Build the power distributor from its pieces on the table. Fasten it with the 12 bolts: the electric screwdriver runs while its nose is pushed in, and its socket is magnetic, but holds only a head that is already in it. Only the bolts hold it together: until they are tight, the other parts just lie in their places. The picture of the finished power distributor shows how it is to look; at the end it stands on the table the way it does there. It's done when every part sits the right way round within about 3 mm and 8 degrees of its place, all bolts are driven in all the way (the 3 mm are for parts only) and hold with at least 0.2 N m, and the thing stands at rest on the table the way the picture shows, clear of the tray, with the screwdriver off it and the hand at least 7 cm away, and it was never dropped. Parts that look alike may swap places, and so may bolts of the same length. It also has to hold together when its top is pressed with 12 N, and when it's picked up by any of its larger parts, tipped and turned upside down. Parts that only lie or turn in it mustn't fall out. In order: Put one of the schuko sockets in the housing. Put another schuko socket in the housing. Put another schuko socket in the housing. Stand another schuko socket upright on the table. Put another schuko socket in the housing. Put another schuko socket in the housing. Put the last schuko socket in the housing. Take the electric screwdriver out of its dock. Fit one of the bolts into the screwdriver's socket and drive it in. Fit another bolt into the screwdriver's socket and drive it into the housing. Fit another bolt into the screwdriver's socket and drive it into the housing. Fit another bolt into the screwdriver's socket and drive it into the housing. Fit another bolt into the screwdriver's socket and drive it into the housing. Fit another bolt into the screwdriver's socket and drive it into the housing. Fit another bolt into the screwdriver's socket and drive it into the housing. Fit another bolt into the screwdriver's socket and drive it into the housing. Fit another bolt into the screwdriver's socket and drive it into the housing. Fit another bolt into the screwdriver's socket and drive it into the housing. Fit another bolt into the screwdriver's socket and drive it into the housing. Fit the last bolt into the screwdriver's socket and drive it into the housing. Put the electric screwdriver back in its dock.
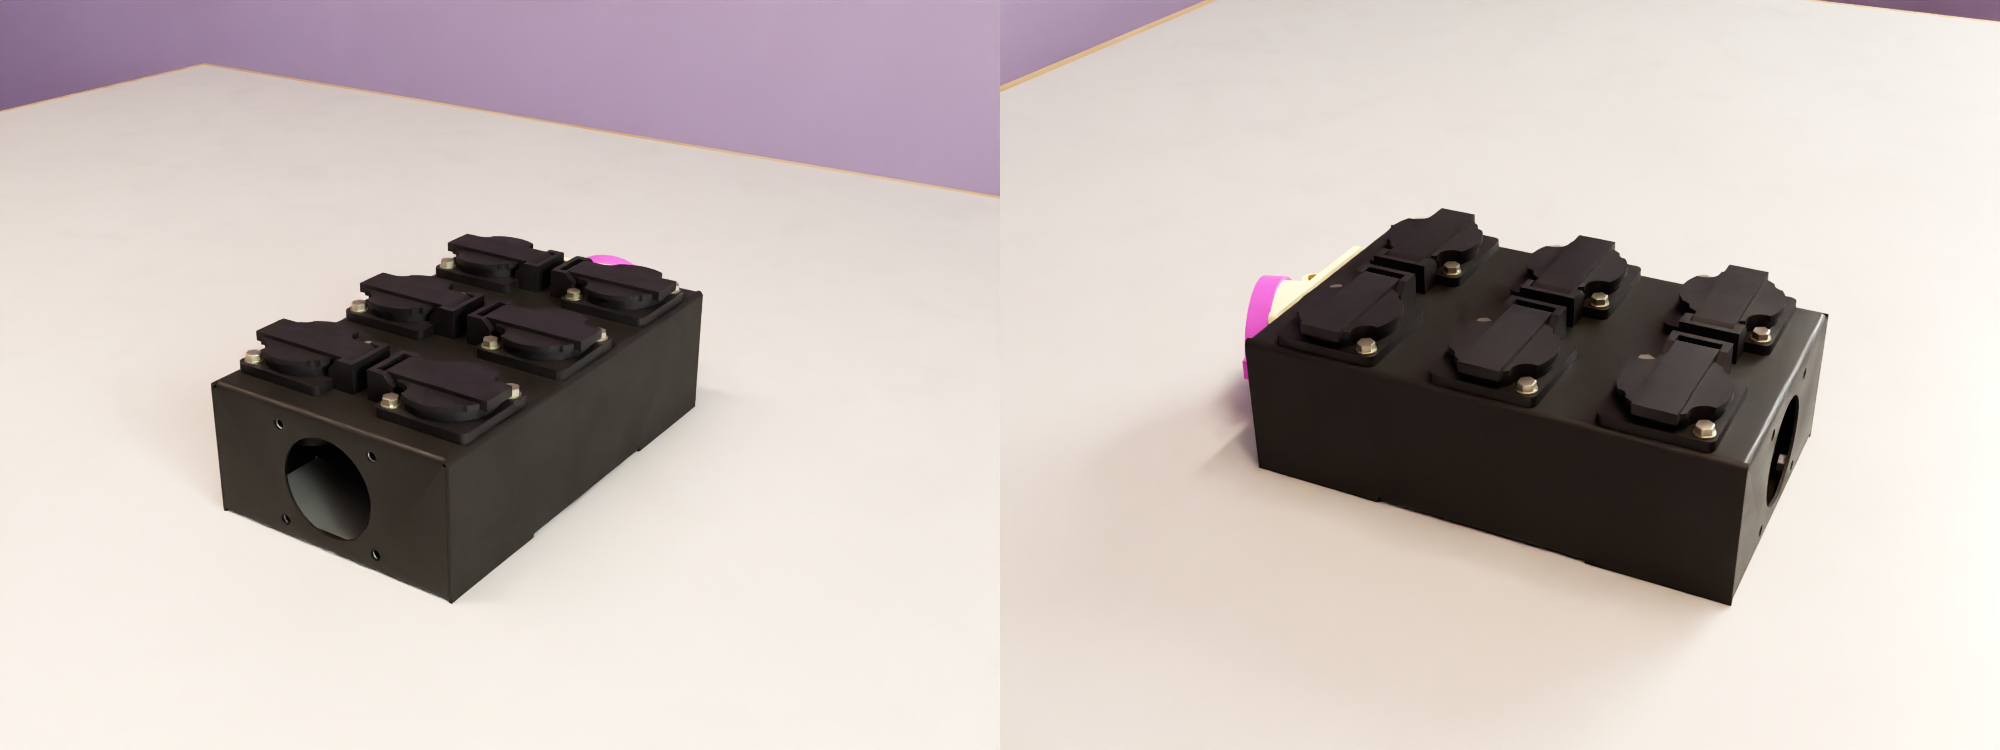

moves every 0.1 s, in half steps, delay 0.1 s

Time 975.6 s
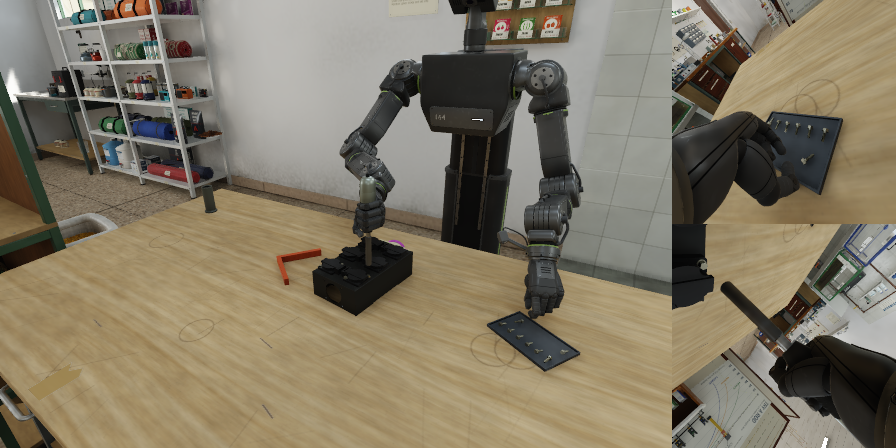C525 R504592439423509437563516424000t530555585i516529561m505526563r493523560l482523559e516583558 L597640421493600502522500597004t515473590i515448592m505463562r492466555l482467550e650604504

Rr498514482
Rm500512484
hold
hold
hold
Rl499512479
hold
hold
hold
hold
Rr499514482
hold
hold
hold
Rt498504498
hold
hold
Rr500514482
hold
hold
Rt498504497
hold
hold
hold
Rm501512484r499514482
hold
hold
hold
hold
Rr498514482
hold
hold
hold
hold
Rt499504498
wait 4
Rm500512484r499514482
hold
Rt498504498l498512478
hold
Rl499512479
hold
hold
Rr500514482
Rl499512478 L498500504
L495504504500498500500
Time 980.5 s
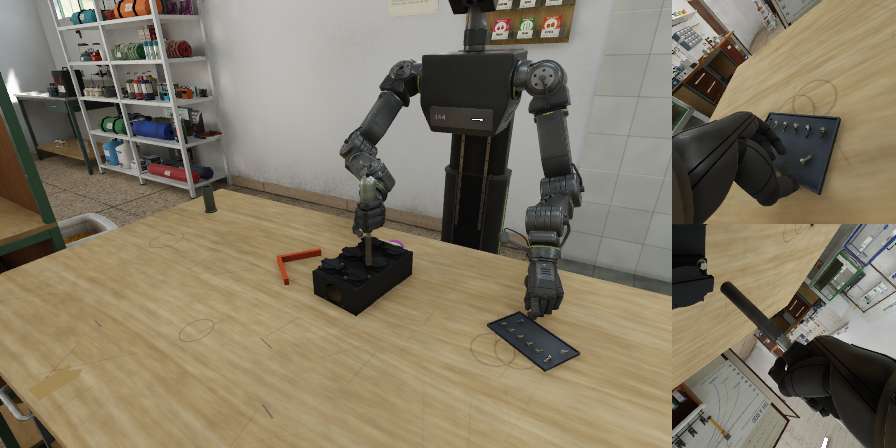C525 R504592439423509437563516424000t531555586i516529561m504526563r493523560l482523559e516583558 L597640421493600502523500597004t515473590i515448592m505463562r492466555l482467550e650604504

L494506505500496500500
L492508503500494500500
L492508506498494501500
L492508506498494501500
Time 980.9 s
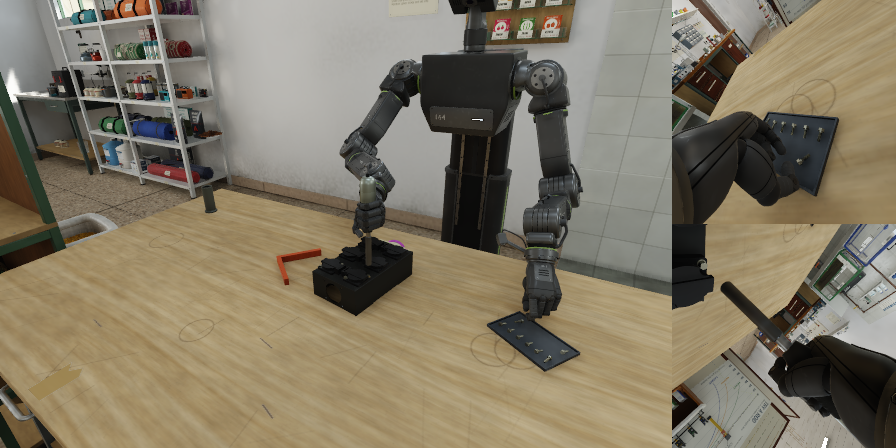C525 R504592439423509437563516424000t531555586i516529561m504526563r493523560l482523559e516583558 L596642421493600502520499598004t515473590i515448592m505463562r492466555l482467550e649604504

Rr499514482l500512478 L494508505
Rl499512478 L492508503500496500500
Ri496508481l500512478 L492506503500496500500
L492506506500494500500
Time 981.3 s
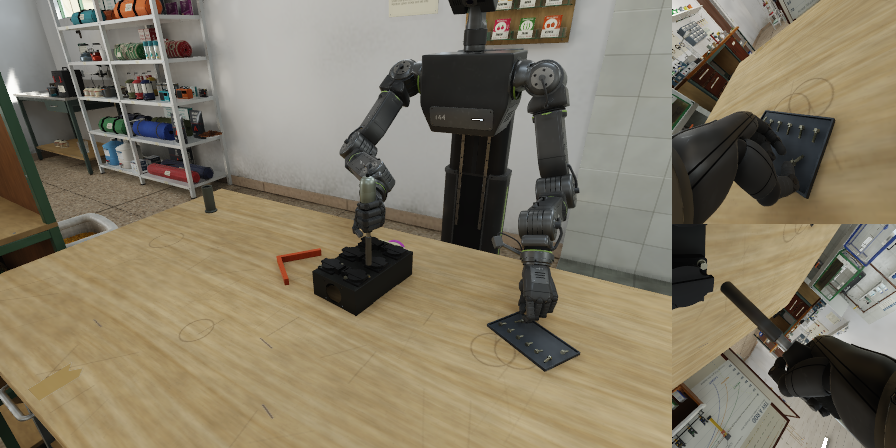C525 R504592439423509437563516424000t531555586i516529561m504526563r493523560l482523559e516583558 L595643422492600502518500598004t515473590i515448592m505463562r492466555l482467550e647605505

Rl500511478 L494506505500494500500
L495508506500494500500
Rr498514482 L496508505
L498508504
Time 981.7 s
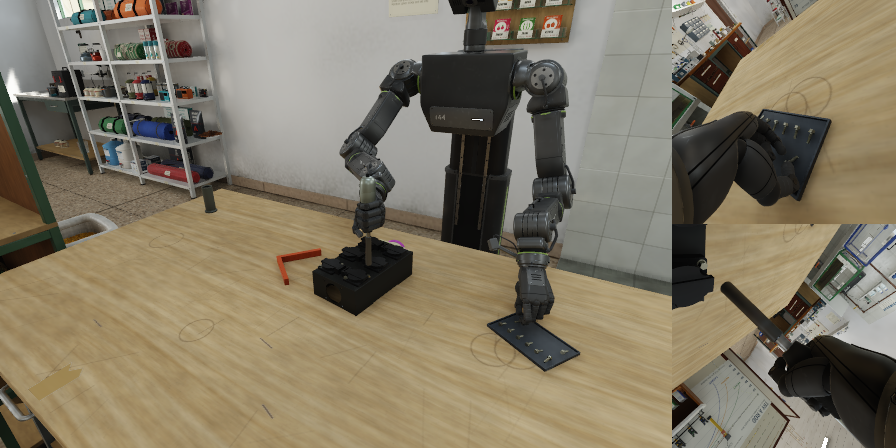C525 R504592439423509437563516424000t531555586i516529561m504526563r493523560l483523559e516583558 L594645422492600501514500599004t515473590i515448592m505463562r492466555l482467550e646605506

L498508501
Rt497504497l499510479 L500506500
L501506502
Rm501512484l500510479 L501506502
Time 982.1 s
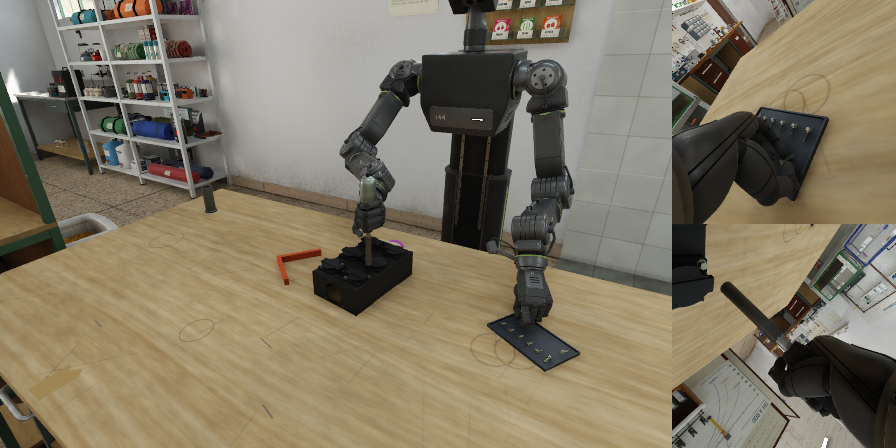C525 R504592439423509437563516424000t530555585i516529561m504526563r492523560l482523559e516583558 L593646422492600501514500599004t515473590i515448592m505463562r492466555l482467550e645605506

Rt498504498 L502506503
Ri497507481 L501506502
Rl500512478 L500506503
Rr499514482l499512478 L500498503
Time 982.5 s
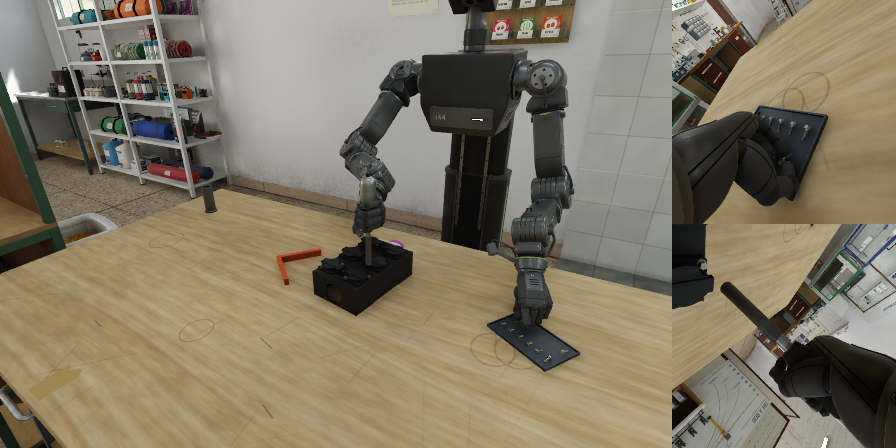C525 R504592439423509437563516424000t530555585i516529561m505526563r492523560l482523559e516583558 L594647422492600501514500599004t515472590i515449591m505463562r492466555l482467550e645605506

hold
Rl499512478
Li500500501
Rr500514482
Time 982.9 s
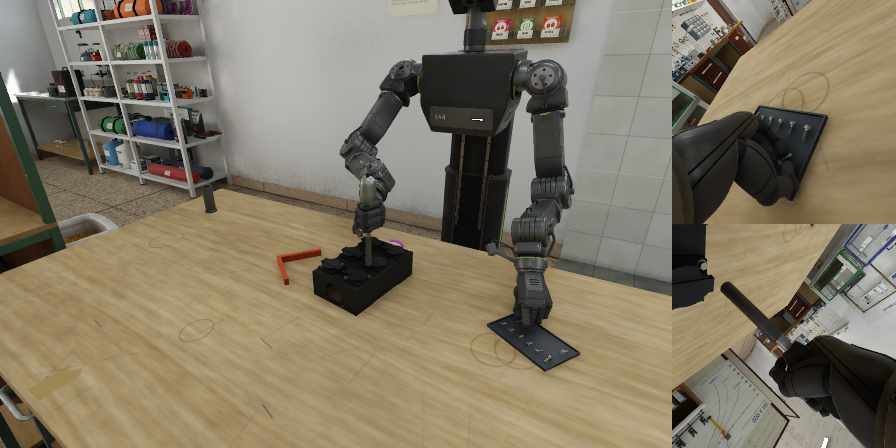C525 R504592439423509437563516424000t530555585i516529561m505526563r493523560l482523559e516583558 L593647422492600501514500599004t515473590i515449592m505463562r492466555l482467550e645605506

hold
L501498502
hold
hold
Rt499504498
hold
Rl500512478
hold
Rr499514482l499512478
hold
Rl499512478
Li499499500
hold
Rr498514482l500511479
hold
hold
Rm500512484
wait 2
Rt498505497
Lt500499500i500501500
Lt500497499i500503499m500500499
Ri498507481r499514482 Lt501495498i501505498m500500497r500500498l500500498
Lt501495498i501505498
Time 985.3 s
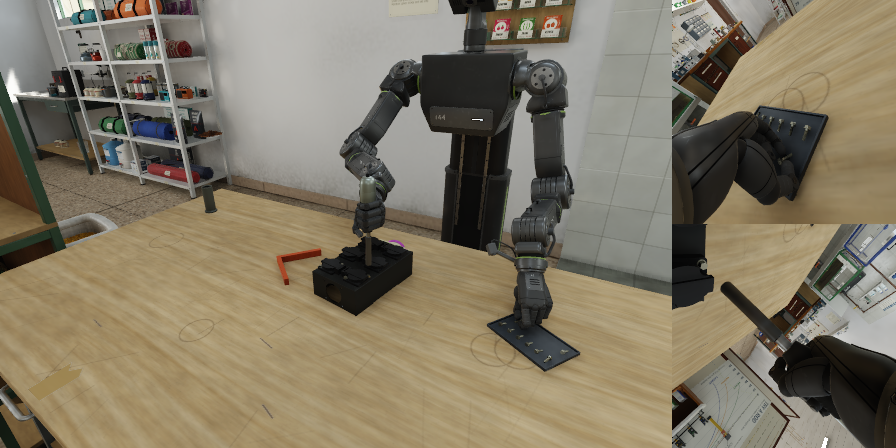C525 R504592439423509437563516424000t530555586i516529561m504526563r493523560l482523559e516583558 L594647422492600501514500599000t515470590i515451591m505464561r492466555l482467549e645605506

Li501504498m500500497r500500497l501500498
L500500503t500497499m500500497l501499498
Li500502499r500500498
Li500502500m501500497r500500498l500500498
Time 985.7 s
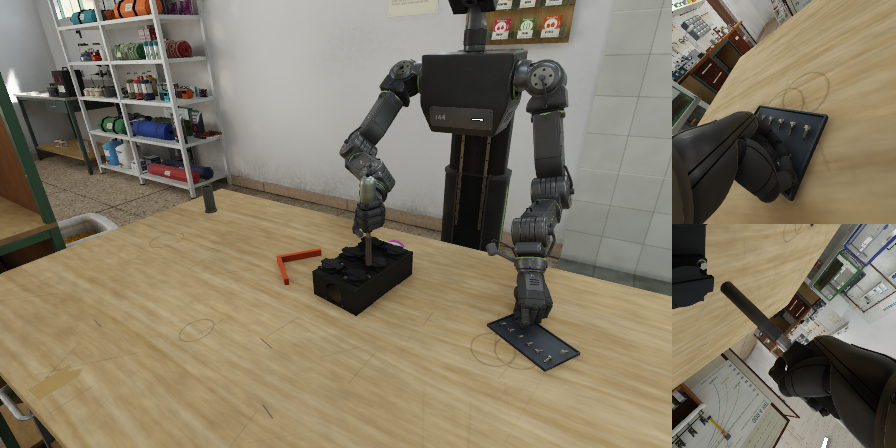C525 R504592439423509437563516424000t530555586i517529561m504526563r493523560l482523559e516583558 L593647422492600501514500599000t515467588i516454590m505464557r492466552l483466546e645605506

L501500502t500499500r500500498l500500498
Li500501501m500500498r500500498
Rr500514482 Lt500500501i500500501m500499499r500499499
Rl499510479 Lt500501501m500499501
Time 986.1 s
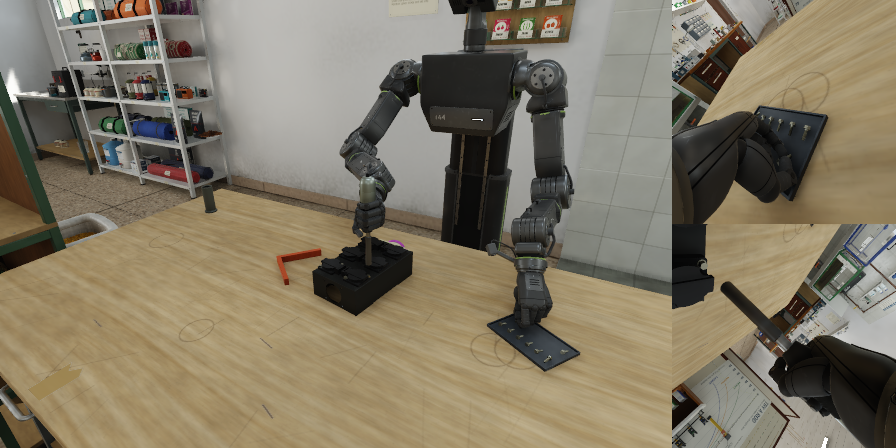C525 R504592439423509437563516424000t530555586i517529561m504526563r493523560l482523559e516583558 L593647422492600501514500599000t515467589i516454590m505463555r492466550l482466545e645605506

Ri497507481 Lt500499500i500501499m500500502l500500501
Li500502499m500500501r500499500
Lt500497499i500503499
L501498504l500500499
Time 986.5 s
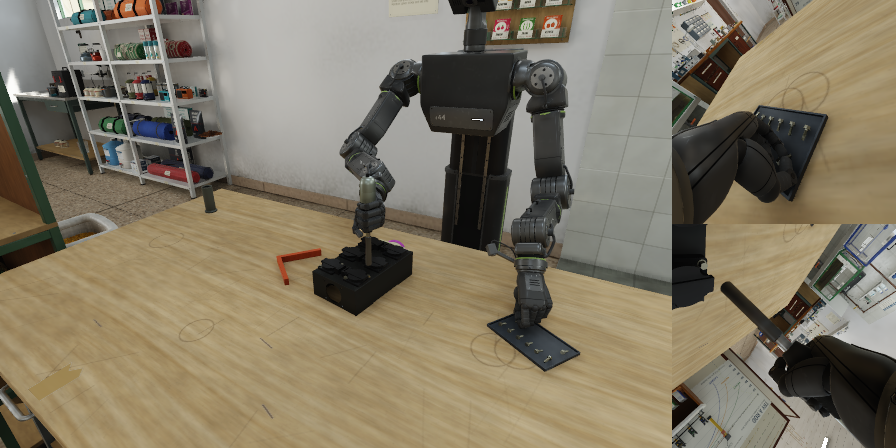C525 R504592439423509437563516424000t531555586i516529561m504526563r493523560l482522559e516583558 L593648422492600501514500599000t515467589i516454590m506463556r492465550l482466546e645605506

hold
Rr499514482l500511479
hold
hold
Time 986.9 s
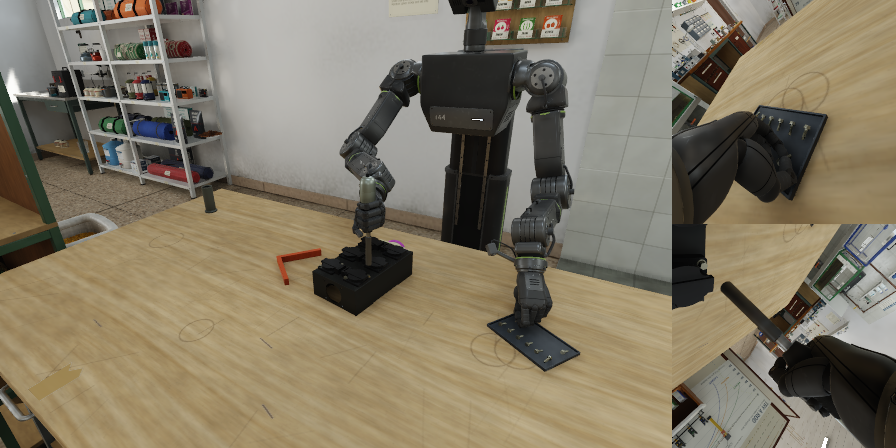C525 R504592439423509437563516424000t531555586i516529561m505526563r493523560l482523559e516583558 L593647422492600501514500599000t515466589i516454590m506463556r492465550l482466545e645605506

Rm501512484
Rr498514482
Le478504511
hold
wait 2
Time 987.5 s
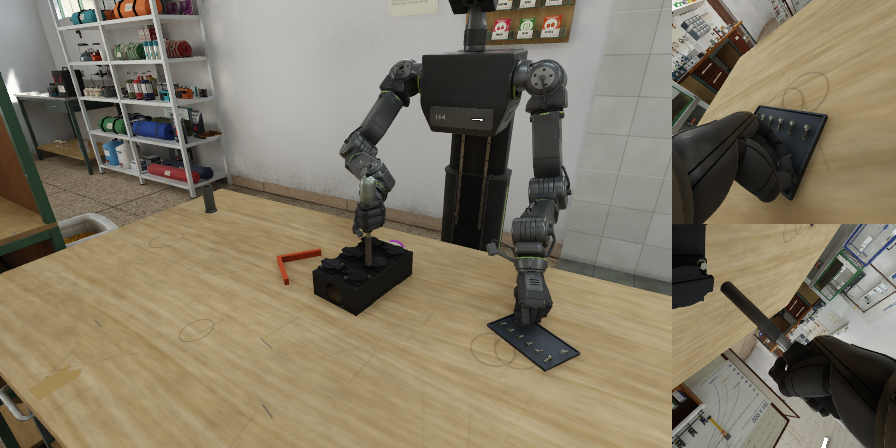C525 R504592439423509437563516424000t531555586i516529561m505526563r493523560l482523559e516583558 L593647422492600501514500599000t515466589i516454590m506463556r492465550l482466545e643606507

L501498502m500500499r500500499l500499500
Rl500511478 L501496502t500498500
L501492502
Rt497504497 L501486502
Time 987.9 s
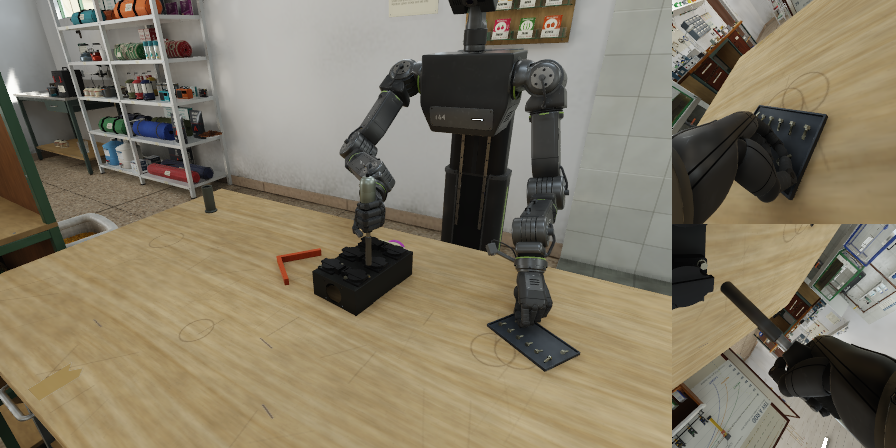C525 R504592439423509437563516424000t531555586i516529561m505526563r493523560l482523559e516583558 L594647422492600502514500599000t515466589i516455591m506463555r492465549l482465544e643606507

Rl499512478 L506480501
L513472500m500500501
L520468500r500500501
L522468499l501501501
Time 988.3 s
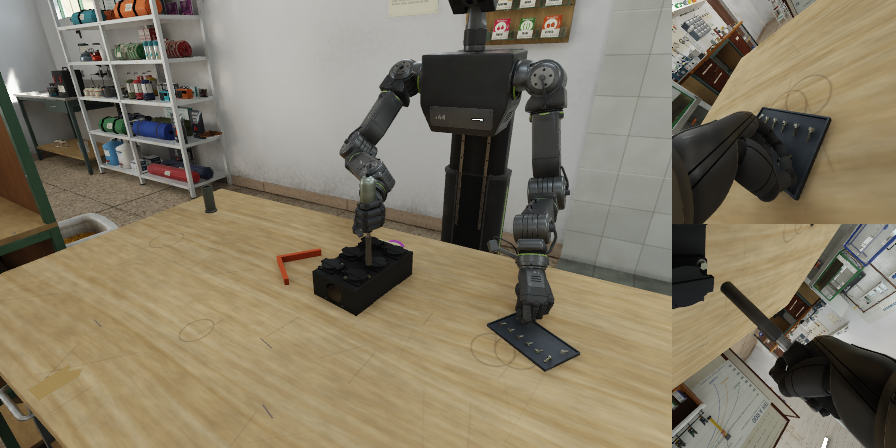C525 R504592439423509437563516424000t530555585i516529561m505526563r493523560l482523559e516583558 L595644422492600501514500599000t515466590i516454591m506463555r492465549l482465544e644606507

Rr499514482 L517476500
Rl500512478 Lm500500501
Rl499512478 L504492502i500502499
hold
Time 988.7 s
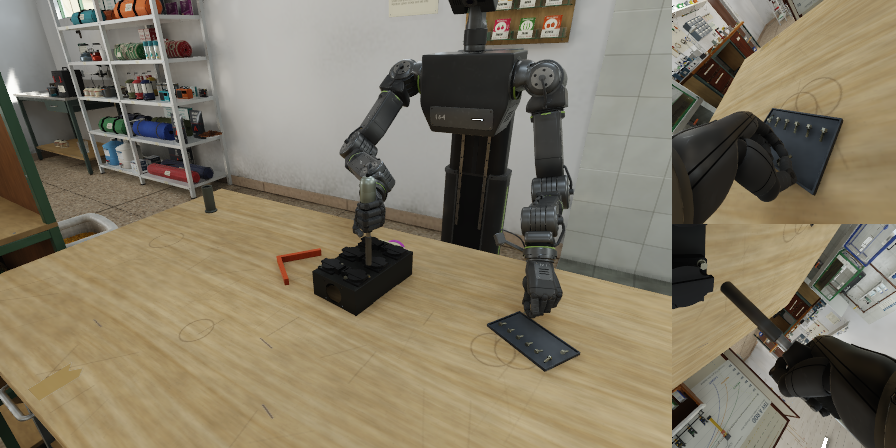C525 R504592439423509437563516424000t530555585i516529561m505526563r493523560l482523559e516583558 L597641422492600501514500599000t515466590i516454591m506463556r492465550l482466545e646606507

Rt498503498
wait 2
Rl500512478
Rm500512484l499512478
hold
Rt499503499r500514483
Lt500499500
hold
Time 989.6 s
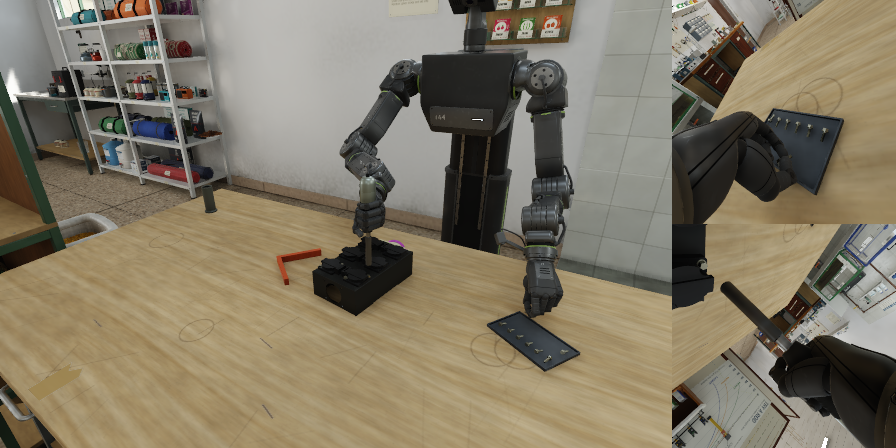C525 R504592439423509437563516424000t531555585i516529561m504526563r493523560l482523559e516583558 L597640422492600501514500599000t515466590i516454591m506463557r492465550l482466545e646606507

hold
Rl500512478 Lt500498499
Rt498504498
Rr499514482
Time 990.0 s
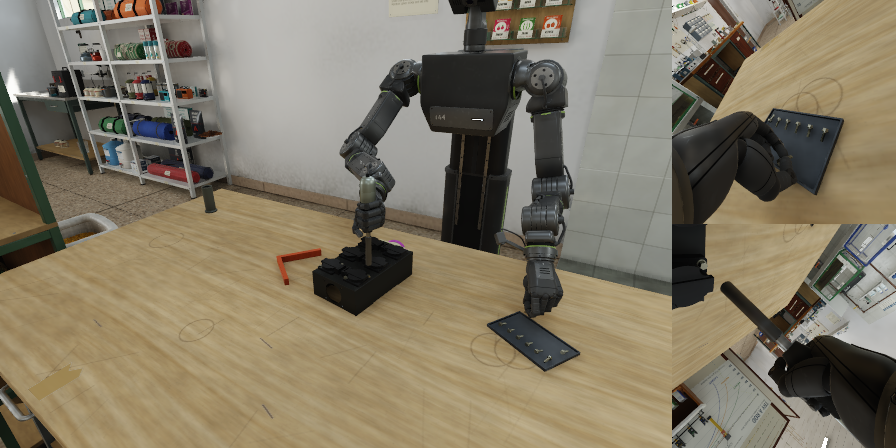C525 R504592439423509437563516424000t531555586i516529561m504526563r493523560l483523559e516583558 L597640422492600501514500599000t515466590i516454591m506463557r492465550l482466545e646606507

hold
Rl499512478
hold
Rr498514482
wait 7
Rt498505497
hold
hold
Rl499512479
hold
hold
hold
Rr499514482l499510479
hold
hold
hold
hold
hold
hold
Rl500511479
hold
hold
hold
Rr500514482
hold
hold
Rm501512485
hold
hold
Rr499514482 Lt501498499
hold
Rl500511478
hold
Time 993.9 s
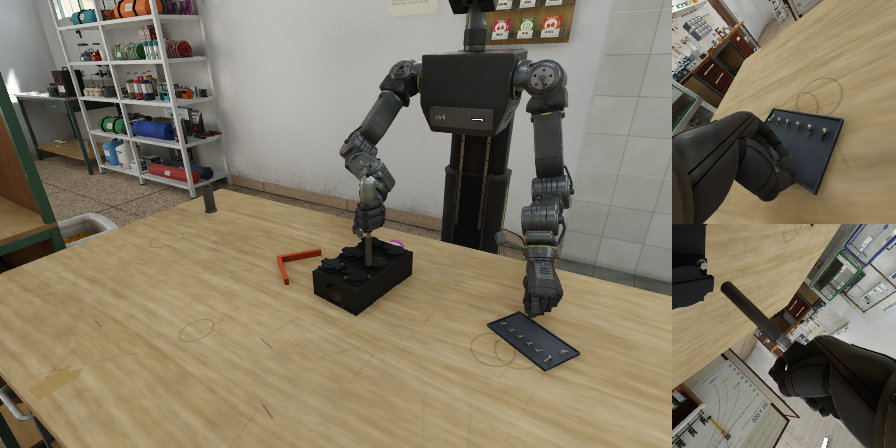C525 R504592439423509437563516424000t530555585i516529561m505526563r493523560l482523559e516583558 L597640422492600501514500599000t515466590i516454591m506463557r492465550l482466545e646606507

Rr498514482
Rt498504498m500512484
hold
Rl499512478 L500498503
R508496507500498497500 L498498511498508497500
R517496512502496493500 L494498522497516492500
R525496517504494492500 L486498538494530485500
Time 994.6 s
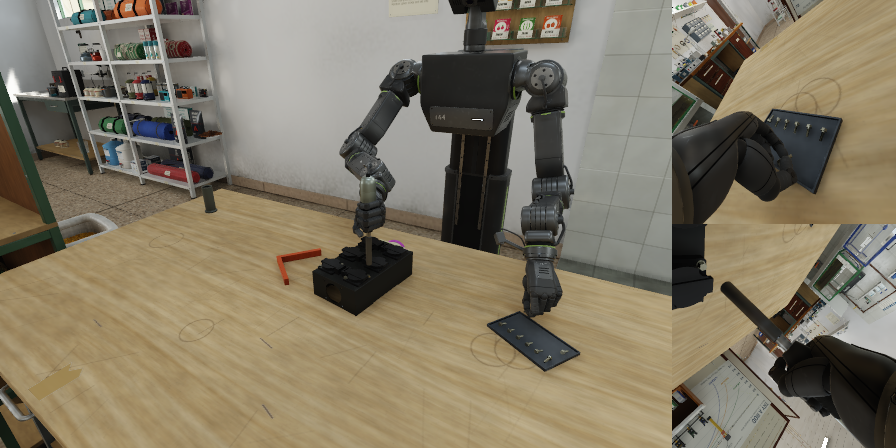C525 R505592440423510437564515425000t530555586i516529561m505526563r493523560l482523559e516583558 L597641423494600501518500598000t515466590i516454591m506463557r492465550l482466545e647606507

R529496519506492491500 L481498552493540480500
R533496521504490489500 L478500561491548477500
R537498523508490487500 L478500564489550476500
R545496527508488484500 L477500567488552477500
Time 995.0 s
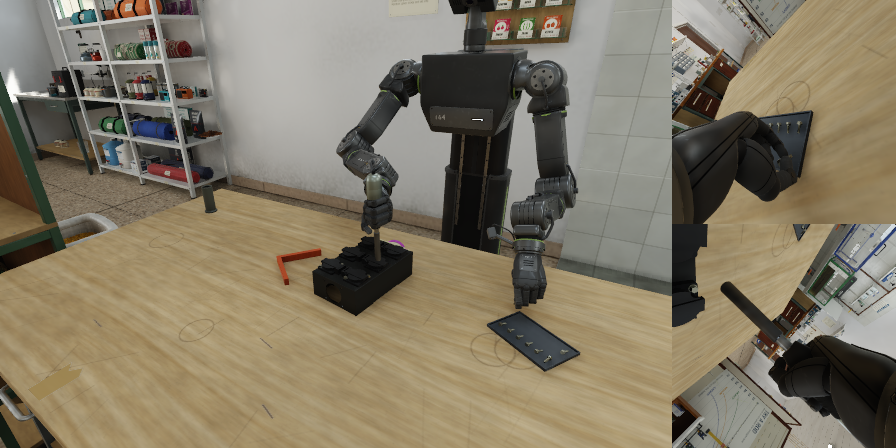C525 R511592442427516433569514429000t530555586i516529561m505526563r493523560l482523559e513582561 L594640431506600495542502591000t515466590i516454591m506463557r492465550l482466545e652606510

R549496529508488484500 L477500567486552478500
R553496531510486483500 L477500567483552480500
R554496529510486483500 L480500567480552480500
R554496529510486483500t498504497r499514482 L480500567478552481500
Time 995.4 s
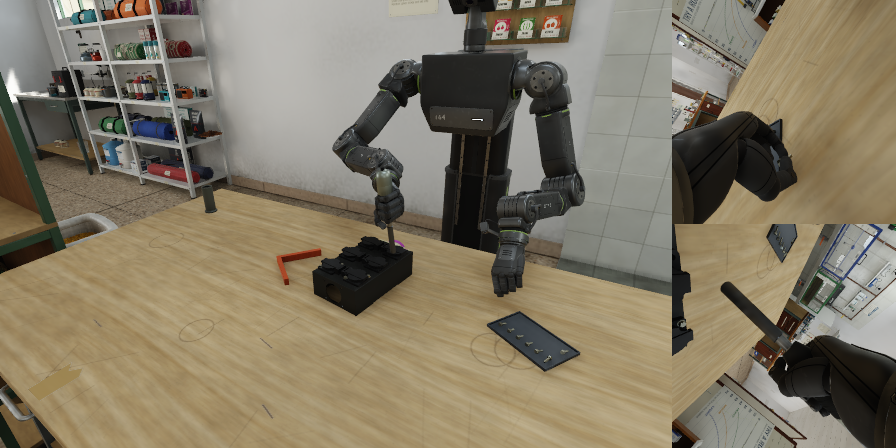C525 R521592447435527429576510435000t530555586i516529561m505526563r493523560l482523559e510581564 L590641443517597480570503571000t515466590i516454591m506463557r492465550l482466545e658606512

R554496529510486483500 L480500567480552483500
R554496529510486483500m501512484 L480502567480552483500
R554496529511486484500 L481504564478552484500t500499500
R551496529511486484500 L482504566478552487500
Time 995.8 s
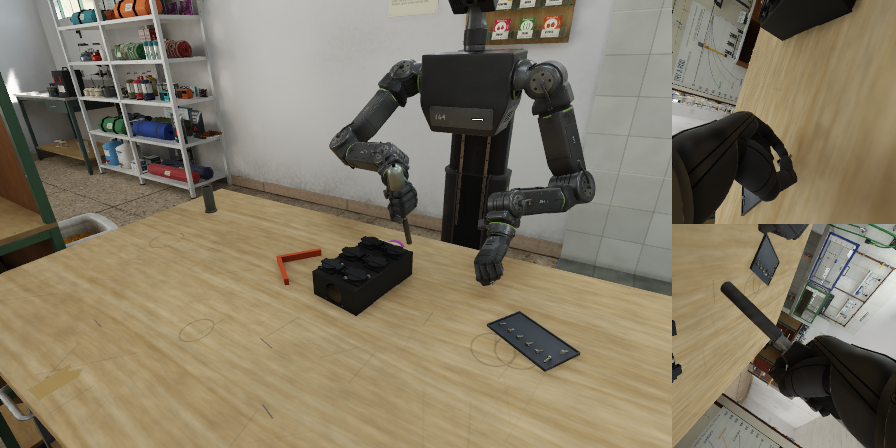C525 R530593452444537426581506442000t530555585i516529561m505526563r493523560l482523559e508580565 L587641453518591462589502546000t515466590i516454591m506463557r492465550l482466545e665605514

R553496528512486483500 L482504566477552489500
R553496528512486483500 L483502568475552493500t500498499
R552496526511486484500 L483502568474552495500
R546504525512486486500 L483502565473552497500
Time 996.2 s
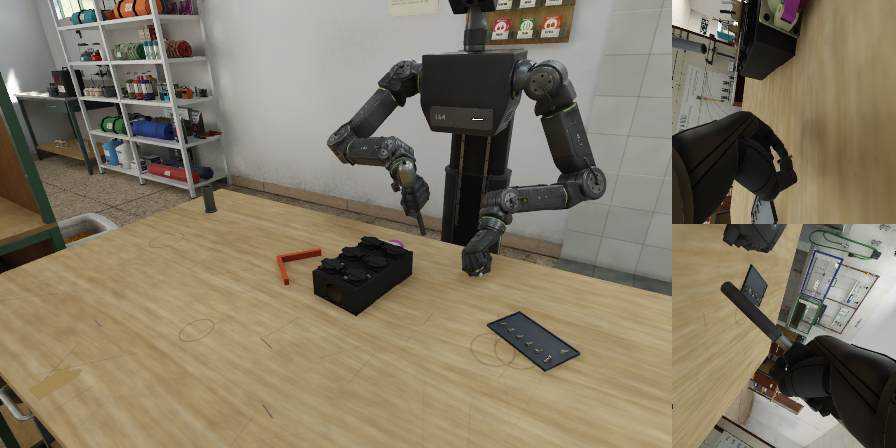C525 R539593456454546424586502449000t530555585i516529561m505526563r493523560l482523559e506579566 L583641464508583445598502517000t515466590i516454591m506463557r492465550l482466545e672603515

R542514523510488487500 L485504564473552497500
R538520521512488489500m500512484 L484504562473552500500
R539524519510490490500 L484504562473552500500
R536528518510490490500 L484504562472552503500
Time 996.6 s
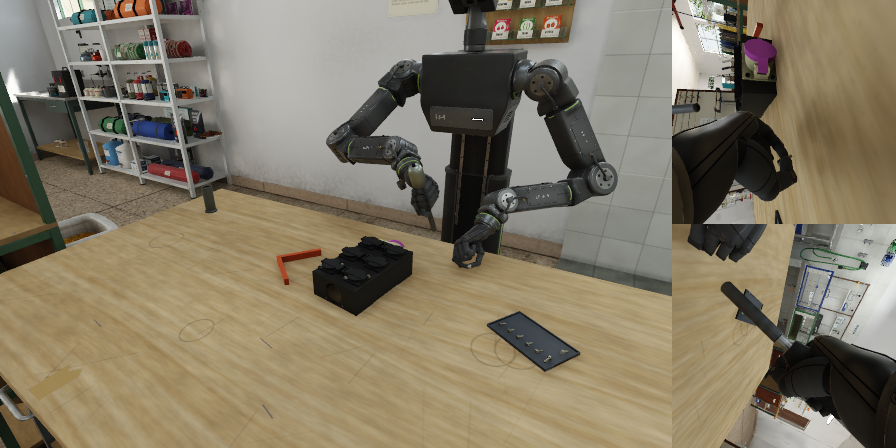C525 R545596459461552424589500454000t530555585i516529561m505526563r493523560l482523559e506579566 L580642473492575434600502490000t515466590i516454591m506463557r492465550l482466545e679600515

R533536518508492491500t498503499 L485504564474552505500
R530544517507492492500 L485504564473552507500
R528548517507492492500 L485504561474552509500
R526546515505492494500 L486504558477548509500
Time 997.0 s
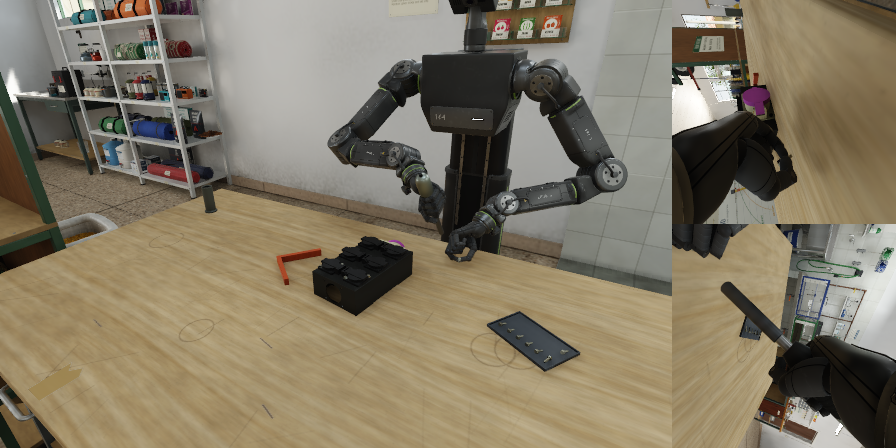C525 R551605462468558425591498459000t530555586i516529561m505526563r493523560l482523559e507581567 L576642484466561429591501458000t515466590i516454591m506463557r492465550l482466545e683597513

R524542515505494494500 L489504553480544510500
R522538516506496495500 L495512541485532506500
R521536514505496496500m500512483 L500520527491520504500
R519534516l499512479 L504520515
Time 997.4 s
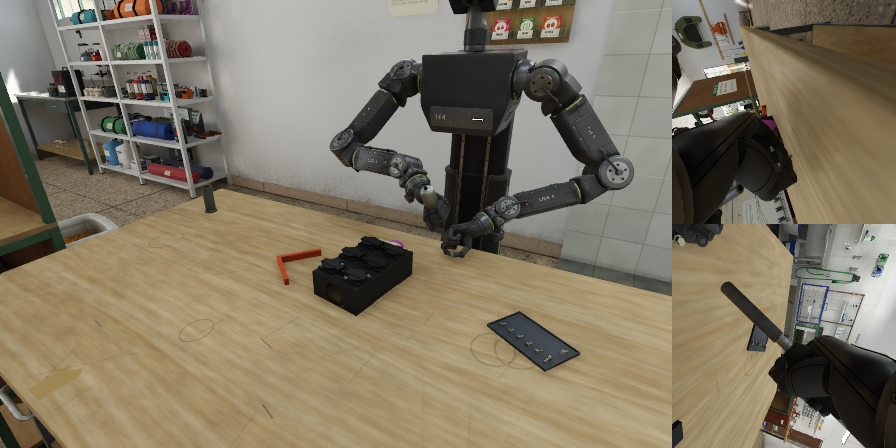C525 R555612464471560426592496461000t530555586i516529561m505526563r493523560l482523559e509583568 L575644490451554431582500442000t515466590i516454591m506463557r492465550l482466545e684595511

R518532517503496498500 L503514508
R516528518 L502508503
R516526518
R513524518 L501504502t499499499
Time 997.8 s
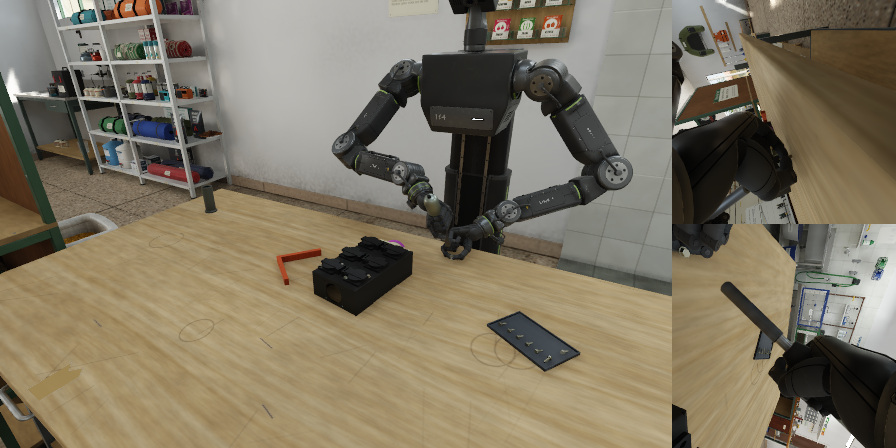C525 R557617466473561426593496463000t530555586i516529561m505526563r493523560l482523559e510586570 L575646491450553432581500442000t515466590i516454591m506463557r492465550l482466545e684595512

R515520516
R514518515
R514518515
R511516514
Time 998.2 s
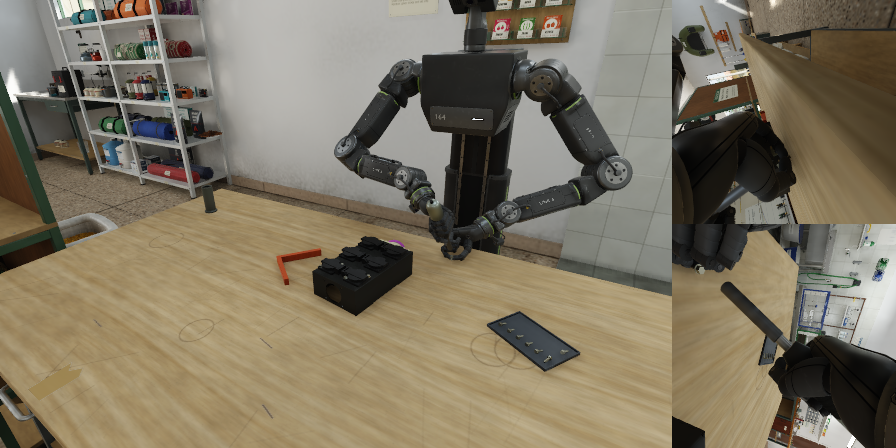C525 R559621468473561426593496463000t530555586i516529561m505526563r493523560l482523559e512588572 L575646491451554432581500442000t514467590i516455591m506463557r492465550l482466545e684596512

R511516514 Lt501498499
R507512510
R505506506t497504497
hold
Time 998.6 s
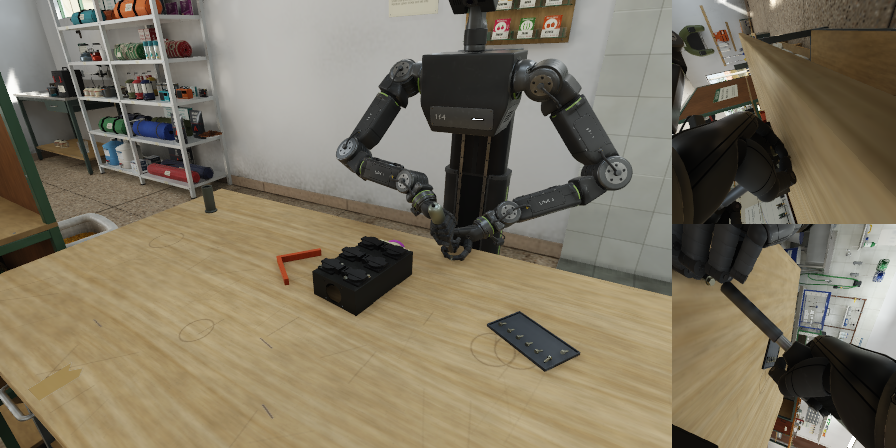C525 R560623469473561426593496463000t530555586i516529561m505526563r493523560l482523559e513590573 L575646491451554432581500442000t515467590i516455591m506463557r492465550l482466545e684596512

hold
hold
Rt498503498
hold
hold
hold
hold
Rt499503499
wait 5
Rm500512484r500514483
hold
Rt498504498
hold
Rr499514482
hold
Rr498514482
hold
Ri498507481
hold
hold
hold
Rt498504497
hold
hold
hold
hold
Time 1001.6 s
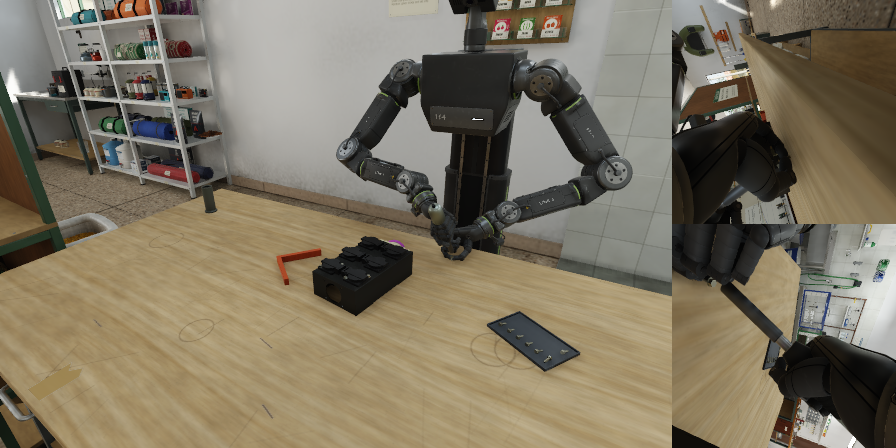C525 R561623469473561426593496463000t530555585i516529561m505526563r493523560l482523559e513590573 L575646491451554432581500442000t515467590i516455591m506463557r492465550l482466545e684596512

hold
hold
Lt501498499
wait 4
Lt501496499i501503499
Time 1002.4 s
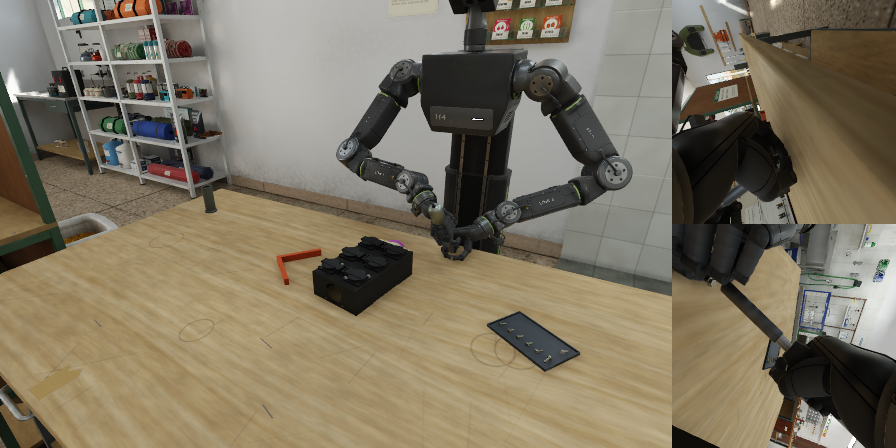C525 R561623469473561426593496463000t530555585i516529561m505526563r493523560l482523559e513590573 L575646491451554432581500442000t515467590i516455591m506463557r492465550l482466545e684596512

L500500503t501494497i501505497m500500499r500500499l500499499
Lm500500498r500499498
Ll500499498
Lm500500498
